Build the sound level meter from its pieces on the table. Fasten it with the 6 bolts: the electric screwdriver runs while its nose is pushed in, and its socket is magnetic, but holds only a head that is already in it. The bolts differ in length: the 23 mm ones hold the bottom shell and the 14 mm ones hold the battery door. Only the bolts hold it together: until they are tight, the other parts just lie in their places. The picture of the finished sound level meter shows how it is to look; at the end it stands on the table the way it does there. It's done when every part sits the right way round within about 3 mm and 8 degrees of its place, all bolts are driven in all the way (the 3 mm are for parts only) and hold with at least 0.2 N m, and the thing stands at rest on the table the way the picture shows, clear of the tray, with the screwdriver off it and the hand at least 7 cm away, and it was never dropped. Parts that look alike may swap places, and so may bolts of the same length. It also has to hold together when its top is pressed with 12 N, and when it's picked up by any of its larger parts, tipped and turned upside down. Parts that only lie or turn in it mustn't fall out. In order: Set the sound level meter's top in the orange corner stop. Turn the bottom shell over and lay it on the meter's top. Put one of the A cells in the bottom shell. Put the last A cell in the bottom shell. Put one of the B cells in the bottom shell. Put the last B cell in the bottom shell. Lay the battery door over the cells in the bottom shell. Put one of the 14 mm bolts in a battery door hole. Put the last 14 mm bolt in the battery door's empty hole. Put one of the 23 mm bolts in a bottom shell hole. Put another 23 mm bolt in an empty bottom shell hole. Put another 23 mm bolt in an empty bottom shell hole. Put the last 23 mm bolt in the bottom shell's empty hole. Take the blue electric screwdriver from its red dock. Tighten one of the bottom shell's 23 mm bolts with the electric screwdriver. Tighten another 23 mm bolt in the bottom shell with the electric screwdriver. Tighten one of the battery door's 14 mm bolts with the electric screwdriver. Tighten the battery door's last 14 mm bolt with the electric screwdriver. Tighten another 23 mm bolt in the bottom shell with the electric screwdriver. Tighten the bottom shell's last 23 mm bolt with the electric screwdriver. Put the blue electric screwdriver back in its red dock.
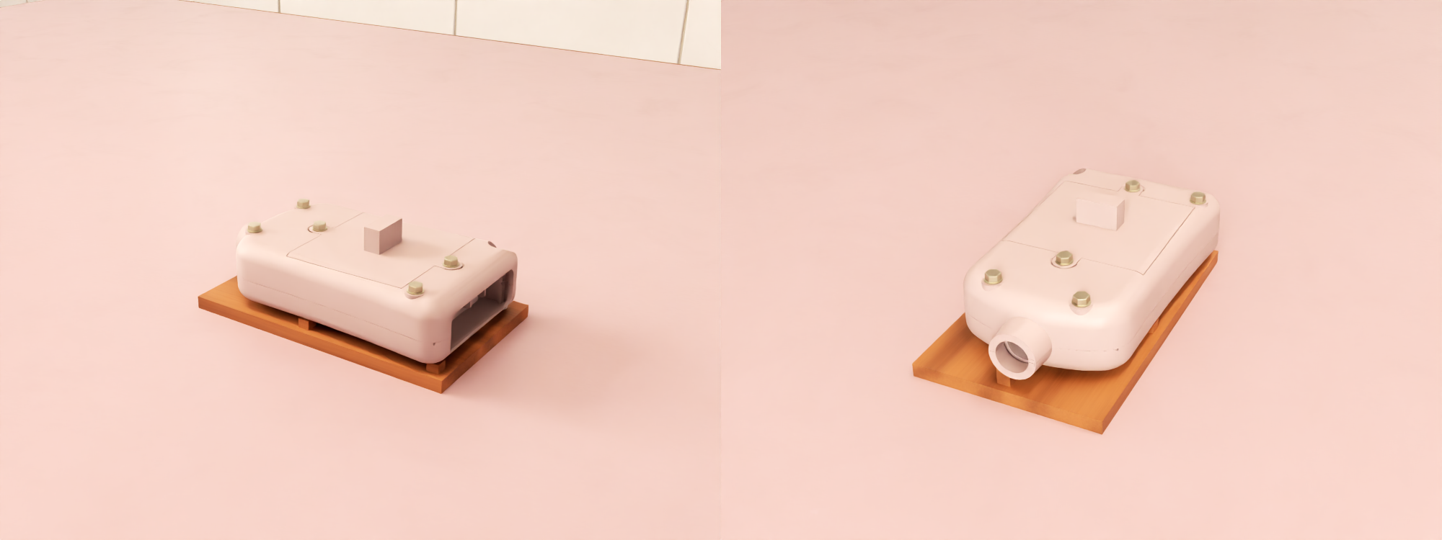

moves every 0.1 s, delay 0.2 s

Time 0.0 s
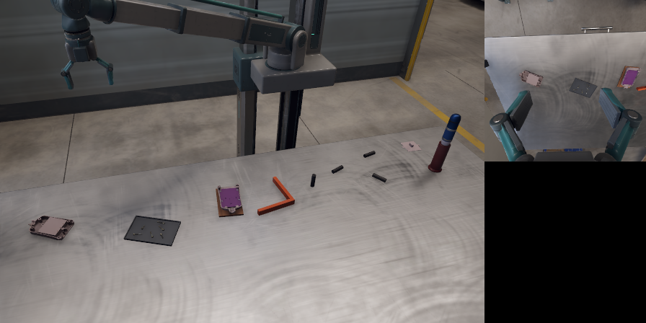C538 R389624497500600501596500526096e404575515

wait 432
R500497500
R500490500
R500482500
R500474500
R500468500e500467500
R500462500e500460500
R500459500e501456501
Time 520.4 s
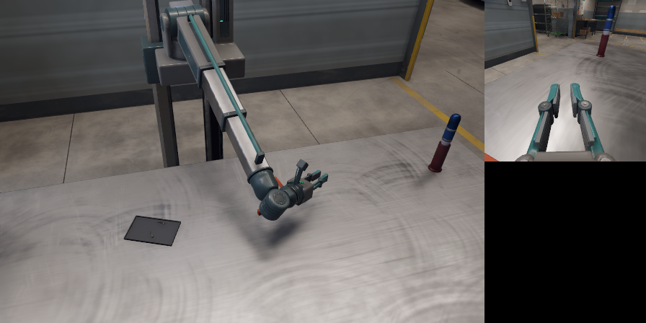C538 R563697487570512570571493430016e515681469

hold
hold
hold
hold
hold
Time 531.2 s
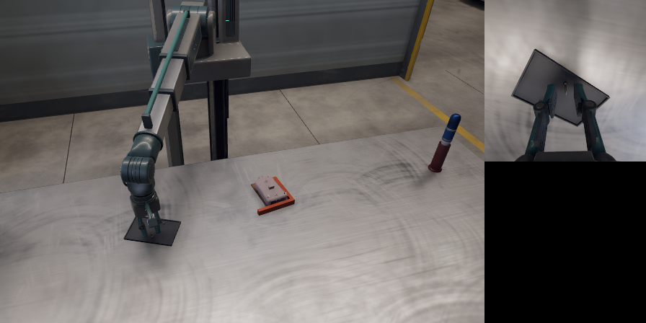C538 R428714443501600500411501455026e431652467

R500506500
R500506500
R500506500
R500505500
hold
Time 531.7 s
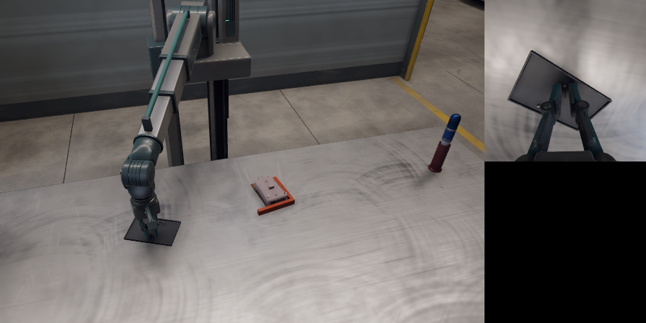C538 R428716443501600500410501456011e431654467

R500500500
hold
hold
hold
hold
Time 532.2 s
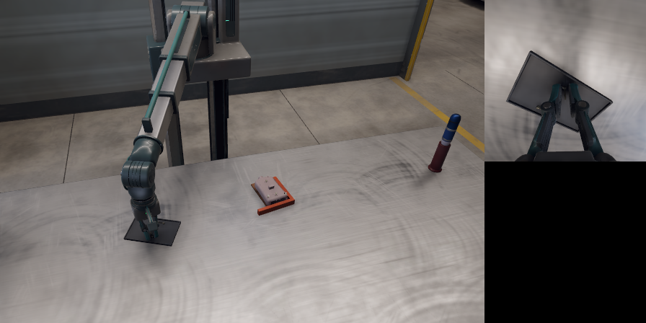C538 R428717443501600500410501456011e431654467

hold
R500500500500500500489
hold
hold
hold
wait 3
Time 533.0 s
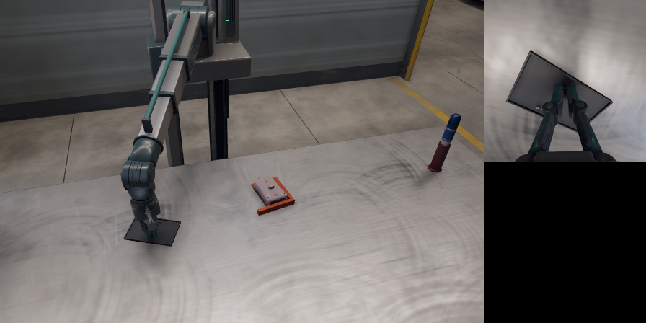C538 R428717443501600500410501456006e431654467

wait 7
R500496501
R500493504
R501493508
R501497512
R502503510
R501507506500500500514
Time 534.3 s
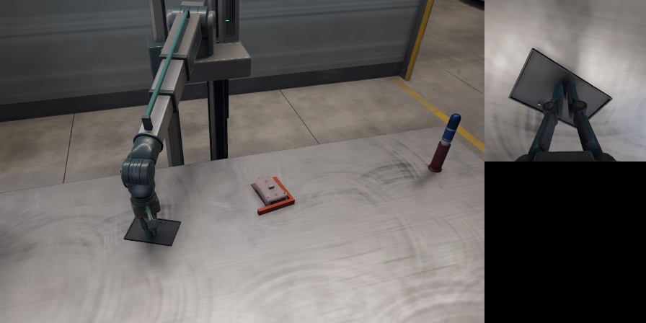C538 R428715445501600500410501456006e431652469

R501506502500500500505
hold
hold
R500500500
hold
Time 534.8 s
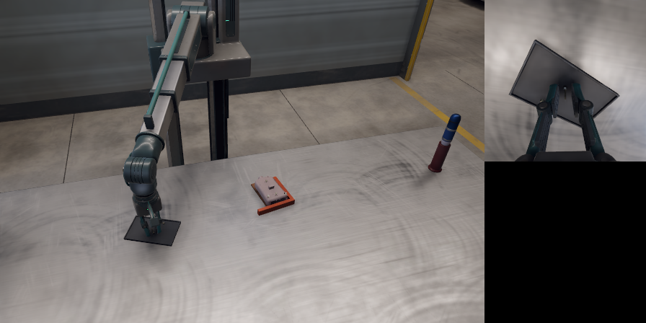C538 R429716447501600500410501456011e431654471

hold
R501500497
R503500494
R504500492
R504500492
R502500494
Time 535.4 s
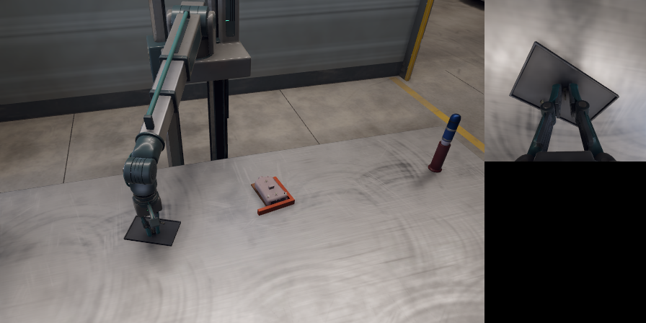C538 R429716446501600500410501456011e432654469

hold
hold
R500501500500500500489
hold
hold
R500500500
